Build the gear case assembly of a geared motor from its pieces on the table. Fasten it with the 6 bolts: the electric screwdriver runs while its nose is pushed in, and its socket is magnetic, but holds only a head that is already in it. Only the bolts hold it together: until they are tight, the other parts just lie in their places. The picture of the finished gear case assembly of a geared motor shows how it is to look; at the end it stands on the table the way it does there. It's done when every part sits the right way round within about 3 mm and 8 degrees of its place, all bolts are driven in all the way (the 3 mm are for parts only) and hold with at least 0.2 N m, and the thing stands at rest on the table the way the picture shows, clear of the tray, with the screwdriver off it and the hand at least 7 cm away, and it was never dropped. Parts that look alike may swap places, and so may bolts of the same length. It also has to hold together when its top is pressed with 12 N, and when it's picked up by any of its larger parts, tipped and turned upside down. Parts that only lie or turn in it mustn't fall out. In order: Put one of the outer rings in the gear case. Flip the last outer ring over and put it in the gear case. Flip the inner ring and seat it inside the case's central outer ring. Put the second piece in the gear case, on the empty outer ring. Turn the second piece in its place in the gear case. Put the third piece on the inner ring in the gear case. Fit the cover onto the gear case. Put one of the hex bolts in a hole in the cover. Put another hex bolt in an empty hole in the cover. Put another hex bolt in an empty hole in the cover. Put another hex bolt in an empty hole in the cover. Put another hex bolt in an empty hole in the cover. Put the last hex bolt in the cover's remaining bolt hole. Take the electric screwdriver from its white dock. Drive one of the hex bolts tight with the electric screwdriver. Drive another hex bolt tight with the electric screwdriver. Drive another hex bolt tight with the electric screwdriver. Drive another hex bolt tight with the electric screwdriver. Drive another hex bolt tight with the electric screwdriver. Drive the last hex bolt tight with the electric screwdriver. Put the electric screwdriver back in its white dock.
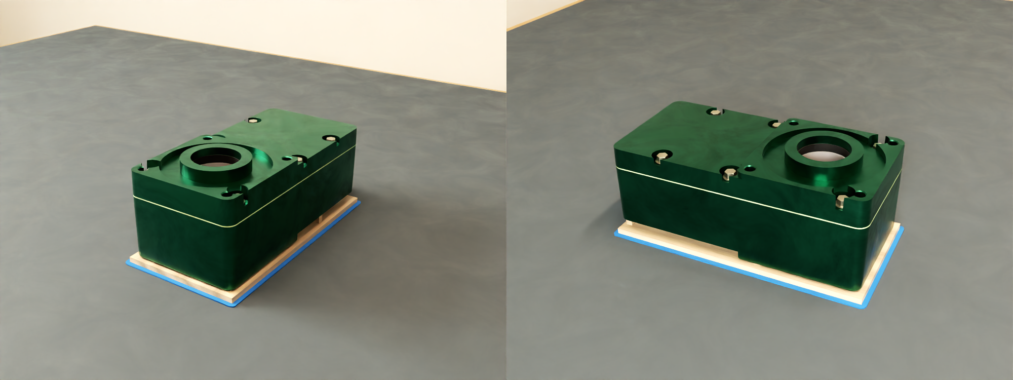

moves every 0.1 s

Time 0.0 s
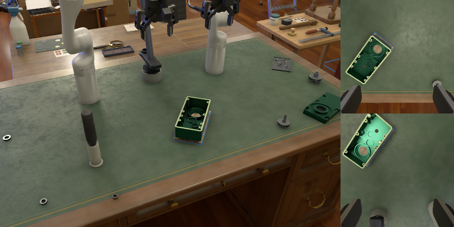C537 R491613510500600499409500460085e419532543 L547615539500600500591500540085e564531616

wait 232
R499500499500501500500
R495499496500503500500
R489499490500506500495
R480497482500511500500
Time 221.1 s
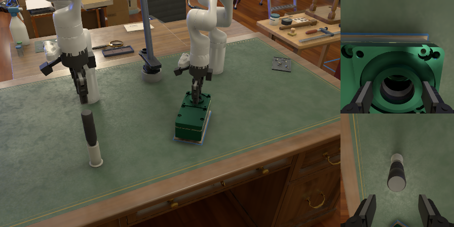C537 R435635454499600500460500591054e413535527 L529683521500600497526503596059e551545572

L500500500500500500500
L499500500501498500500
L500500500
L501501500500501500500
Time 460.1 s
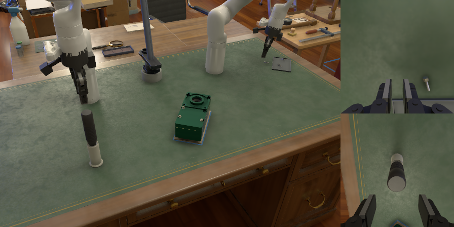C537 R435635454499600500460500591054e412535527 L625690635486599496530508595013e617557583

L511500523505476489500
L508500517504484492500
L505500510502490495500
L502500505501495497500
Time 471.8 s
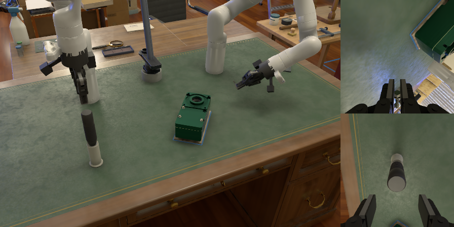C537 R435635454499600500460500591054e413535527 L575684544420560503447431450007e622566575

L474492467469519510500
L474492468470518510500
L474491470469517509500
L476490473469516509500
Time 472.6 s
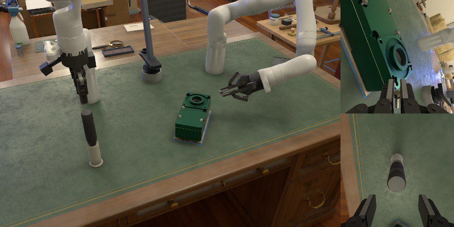C537 R435635454499600500460500591054e413535527 L554676520408539502467420551007e634585569

L480493481469511509500
L481494482468510509500
L482496482468509509500
L482497483469508509500
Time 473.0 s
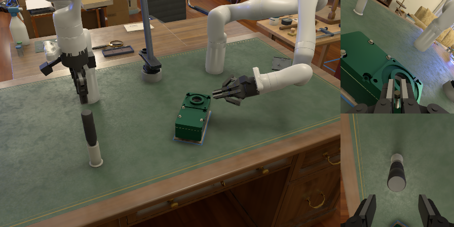C537 R435635454499600500460500591054e413535527 L546673512404527501487450586007e640598566

L483496484470507508500
L485497486471506507500
L487498488474505507500
L490500491481503506500
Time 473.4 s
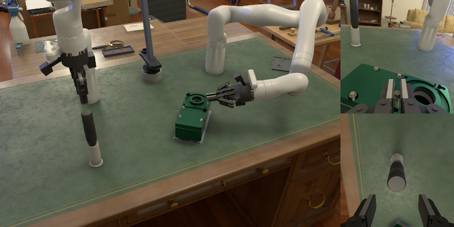C537 R435635454499600500460500591054e413535527 L540672506402517501499489599007e643612564

L494500494488502503500
L498500497494501501500
L499499499
hold
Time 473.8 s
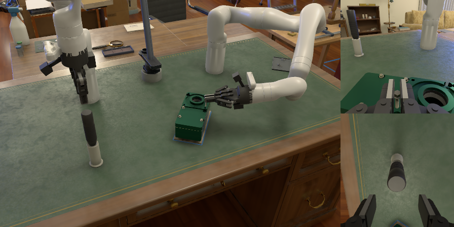C537 R435635454499600500460500591054e412535527 L538672505401515502502501600007e644617563

hold
hold
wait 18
L500503500
L500508500500500501500
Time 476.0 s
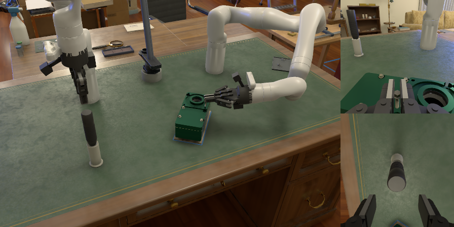C537 R435635454499600500460500591054e413535527 L538672505401515502502500600007e644617563

L501512500
L500513501501500501500
L500512500
L500510500
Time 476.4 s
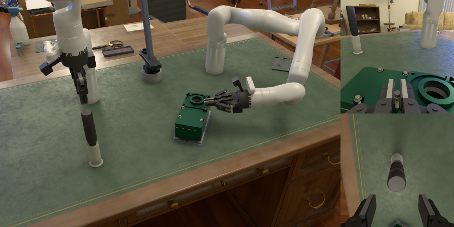C537 R435635454499600500460500591054e412535527 L538677505401513502502500600007e644622562

L500507500
L500504500
L500503499
L500502499
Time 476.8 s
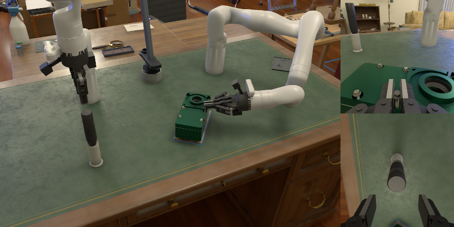C537 R435635454499600500460500591054e412535527 L538680505401513502502500600007e644623561

L499502499
L499502500
L499501500
hold
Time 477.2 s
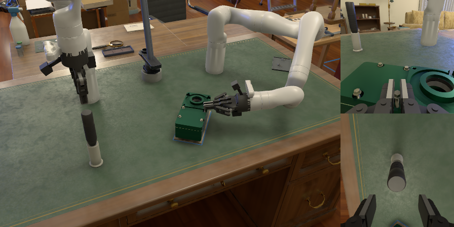C537 R435635454499600500460500591054e413535527 L538680504401513502502500600007e644624561

L500501500
L501502500
hold
L501501501
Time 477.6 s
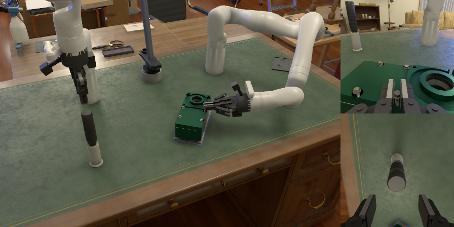C537 R435635454499600500460500591054e413535527 L538681505401513502502500600007e644624561

hold
hold
hold
hold
hold
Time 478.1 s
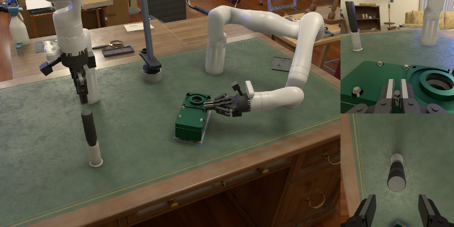C537 R435635454499600500460500591054e413535527 L538681505401513502502500600007e644625561

hold
hold
hold
hold
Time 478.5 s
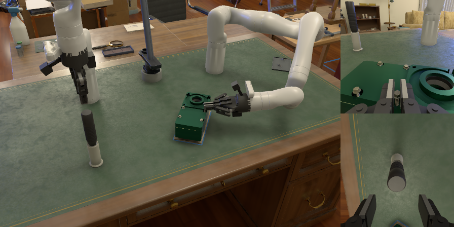C537 R435635454499600500460500591054e413535527 L538681505401513502502500600007e644624561

hold
hold
hold
hold
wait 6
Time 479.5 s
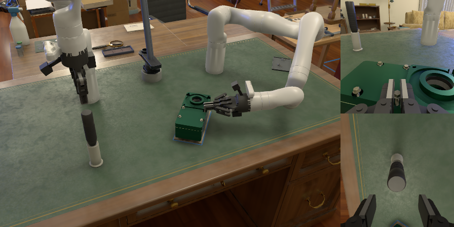C537 R435635454499600500460500591054e413535527 L538681505401513502502500600007e644624561

hold
hold
hold
hold
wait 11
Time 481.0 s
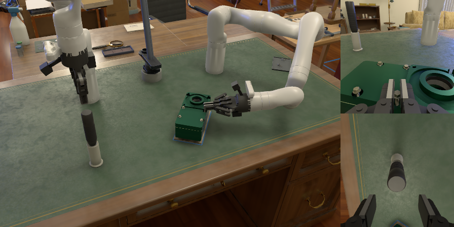C537 R435635454499600500460500591054e413535527 L538681505401513502502500600007e644624561

hold
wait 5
L500501500
L500503500
L500505500
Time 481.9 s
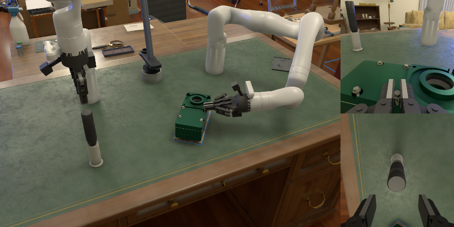C537 R435635454499600500460500591054e413535527 L538681505401513502502500600007e644625561

L500504500500500500514
L500502500500500500510
hold
hold
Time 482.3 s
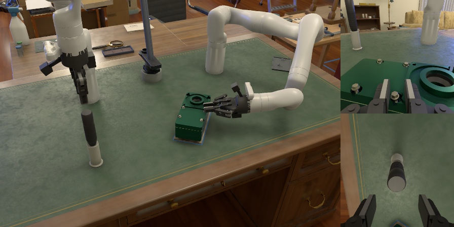C537 R435635454499600500460500591054e413535527 L538683505401513502502500600016e644626561

hold
hold
L501498500
L503493500
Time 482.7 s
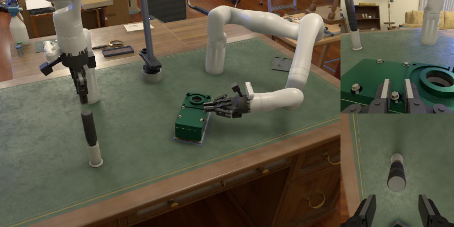C537 R435635454499600500460500591054e413535527 L538682505401513502502500600017e644626561

L507487501502500499500
L513483507509499497500
L517485514517497495500
L520493521525495493500
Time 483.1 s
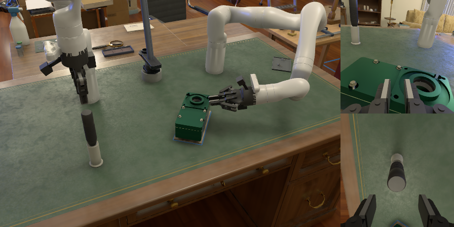C537 R435635454499600500460500591054e413535527 L544676509402518501498482598017e645616565

L520501524530494492500
L521504525532492491500e492458511
L521503526533492491500
L521503527532491491500
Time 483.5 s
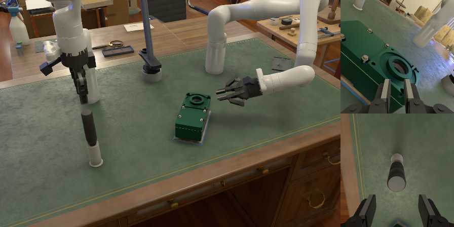C537 R435635454499600500460500591054e412535527 L553678520405530501483440578017e642598570

L520503528532490491500
L520503527532489490500
L521502526531488490500
L520503526531487490500
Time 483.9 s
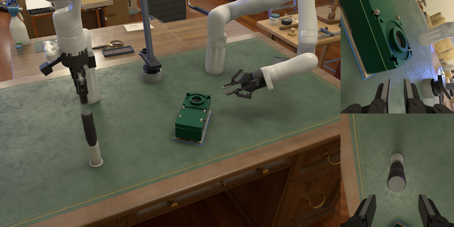C537 R435635454499600500460500591054e413535527 L561679531409542501462416539017e637583575

L521503527531486490500
L521503527530485491500
L521503527529484491500
L520504526529483490500
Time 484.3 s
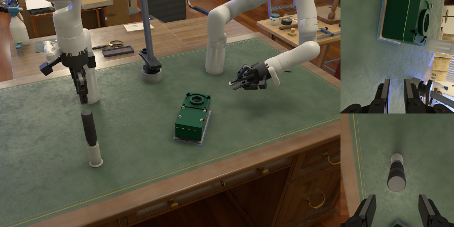C537 R435635454499600500460500591054e412535527 L570680543415552501448415490017e629571578

L520504526529482490500
L520503526528482490500
L520503526527481490500
L520502527527480490500
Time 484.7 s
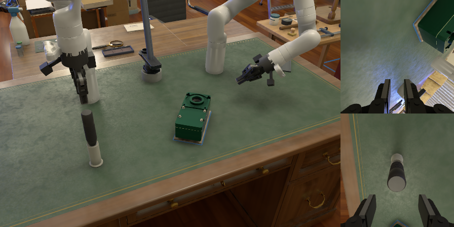C537 R435635454499600500460500591054e412535527 L579682554423563502447437443017e620561580

L521503528526479491503
L521503527525478491503
L522503526525477490503
L522502526524477490503
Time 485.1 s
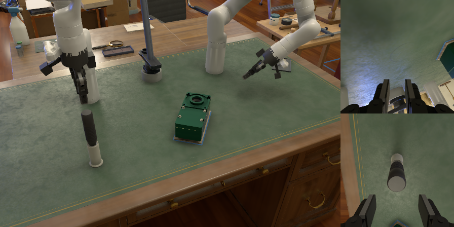C537 R435635454499600500460500591054e412535527 L588683566431572502467471410021e614555583

L521503526524476490496
L520503527523475491500
L521502526522474490500
L521502526521473490500
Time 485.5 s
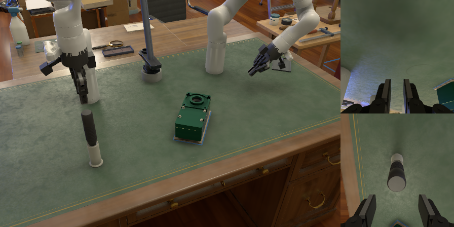C537 R435635454499600500460500591054e412535527 L597684577441580502503505400016e608551584

L521502526520473490500
L522502528520472490500
L524502528519470490500
L524504528519469490500
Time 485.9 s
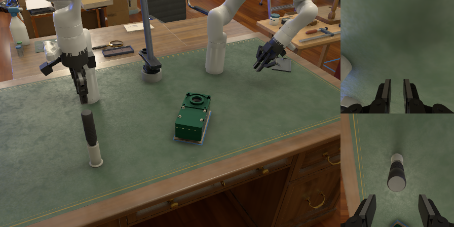C537 R435635454499600499460500591054e412535527 L606684589451587502547528416016e603548585

L524505528518468490500
L524504528517467489500
L525503530516465489500
L526503531515463489500
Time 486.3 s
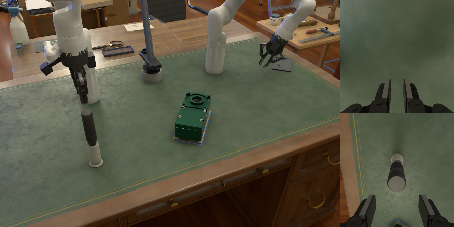C537 R435635454499600499460500591054e412535527 L617686601464593502584534458016e602548584

L526504533514461488500
L526504534513459488500
L528504535512458488500
L527504535510457488500
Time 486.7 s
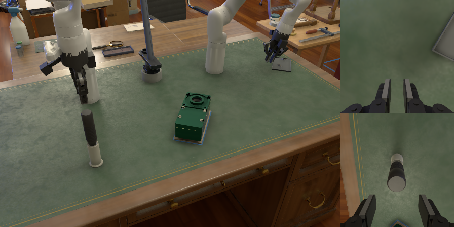C537 R435635454499600499460500591054e412535527 L628688616479598502596520521016e603549584

L527504535509457488500e511508496
L527502535507456488500
L527501535505456487500
L528502536502456487500
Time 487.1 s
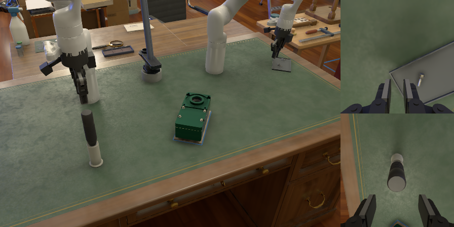C537 R435635454499600499460500591054e412535527 L639689630495600502564501577016e609552584

L528502535500456488500
L528502534499457488500
L526502531498461489500
L522502527497467490500
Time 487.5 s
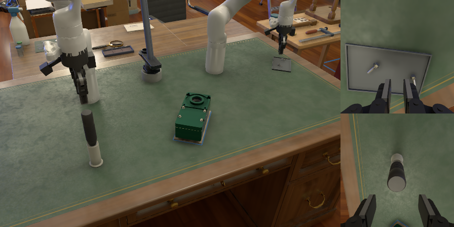C537 R435635454499600500460500591054e412535527 L651690644510599502509497600016e619556589

L517501521497474492500
L511501513497483494500
L507501507498491496500
L503501503499496498500
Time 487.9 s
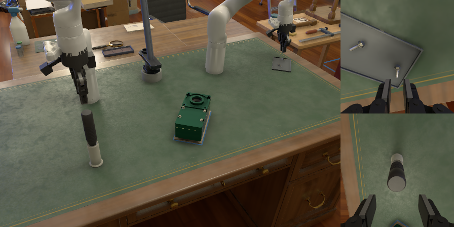C537 R435635454499600500460500591054e412535527 L655690650517599502486501599016e623558593

hold
hold
hold
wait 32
L499503500500501500500
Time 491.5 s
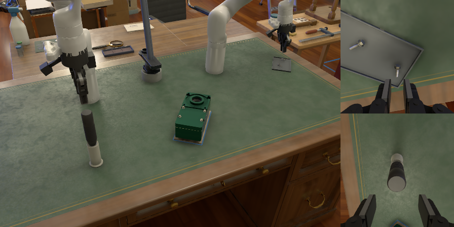C537 R435635454499600500460500591054e413535527 L655690650517598502486501599016e623558593

L498507500500502500503
L497516501500504501500
L497524501500506500500e519513509
L496525501500506500495
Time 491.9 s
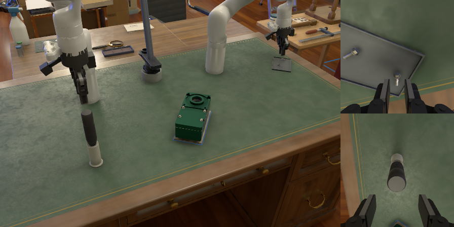C537 R435635454499600500460500591054e412535527 L654697650517599501491501600019e628561596

L497520500
L499513500
L499508500
L500504500
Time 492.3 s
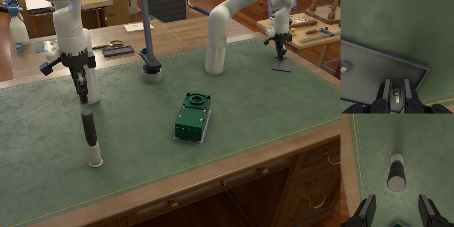C537 R435635454499600500460500591054e412535527 L653703650517599500494501600014e633565598

hold
L500502499500500500486
hold
L500502499
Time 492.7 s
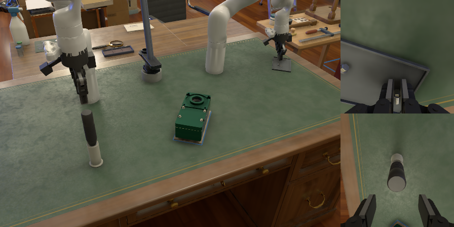C537 R435635454499600500460500591054e413535527 L653703650517599501494500600008e633565598

hold
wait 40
L500496499
L500489499500501500500
L496482497501508501500
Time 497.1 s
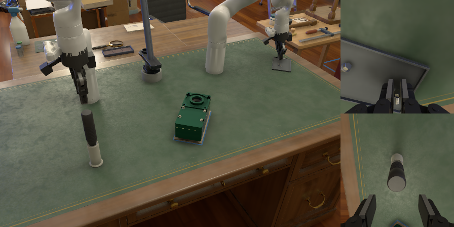C537 R435635454499600500460500591054e413535527 L653701650517599501494500600008e632563598

L488481494503517504500
L481484490504527506500
L477490486505536508500
L476493484504542510500
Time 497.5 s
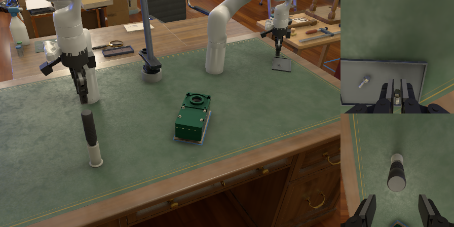C537 R435635454499600500460500591054e413535527 L646695646510599500531496595008e622556595

L476493483503544511500
L477493481501545511500
L478493478500546511500
L479494476498546510500
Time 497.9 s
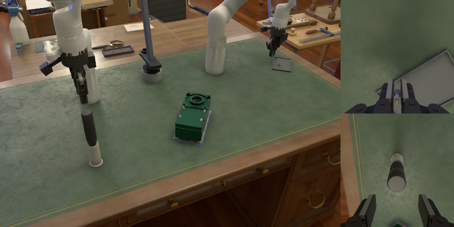C537 R435635454499600500460500591054e413535527 L636692638495600501583503556008e615552593

L481494475497546510500
L481495472495546511500
L481496470493545511500
L481498469491544511500
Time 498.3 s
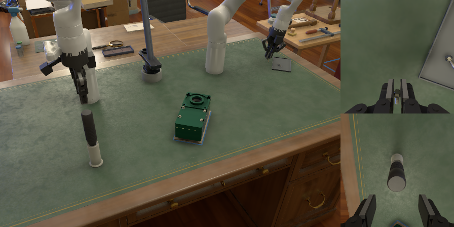C537 R435635454499600500460500591054e413535527 L628690627481598502598519492008e609548592

L482500467490544510500
L480501465488544510500
L478501465487543510500
L477501464485542510500
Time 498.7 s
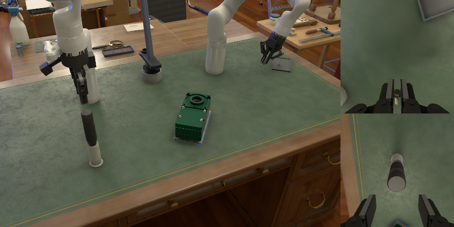C537 R435635454499600500460500591054e413535527 L620690613468595503568525431008e607548591

L476501462484540510500
L474502461483539510500
L472501461482538510500
L471500462481536510500
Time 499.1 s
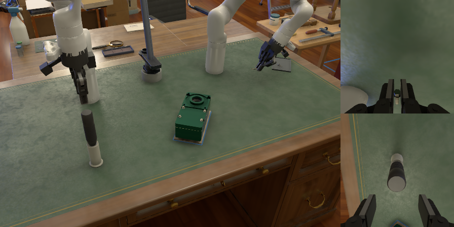C537 R435635454499600500460500591054e413535527 L609690596456590503514510402008e608548590

L470499462480535510500
L469498462479534510500
L467497463478533510500
L467495464477531509500
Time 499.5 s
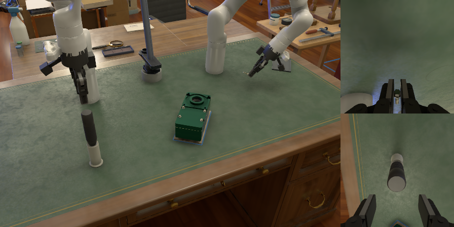C537 R435635454499600500460500591054e413535527 L596689580445584503464480409008e610550589

L467495465477530509500
L467494466476529509500
L467493467476528510500
L467492469475527509500
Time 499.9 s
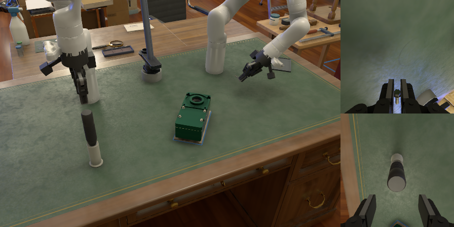C537 R435635454499600500460500591054e413535527 L582687566436577502435448445008e613553588

L467492471475526509500
L467491473475525509500
L468491474474524509500
L468490476473523509500e514512496
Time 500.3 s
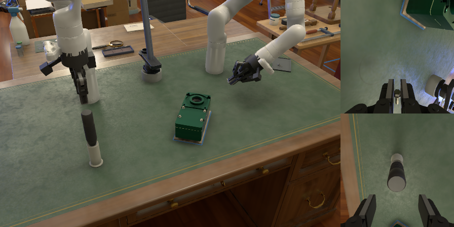C537 R435635454499600500460500591054e413535527 L568683554428569502431428496008e618557586

L468489478473522509500
L469488480473522509500
L472489481473521509500
L473490481472520509500
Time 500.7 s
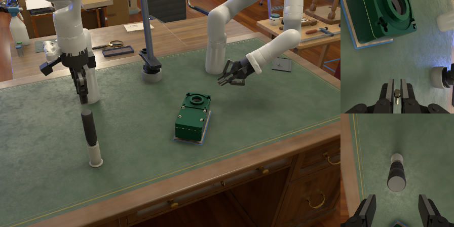C537 R435635454499600500460500591054e413535527 L555678545421561502447429546008e624562584

L473491482472519509500
L474492484471518509500
L475492484471517508500
L476493485471516508500
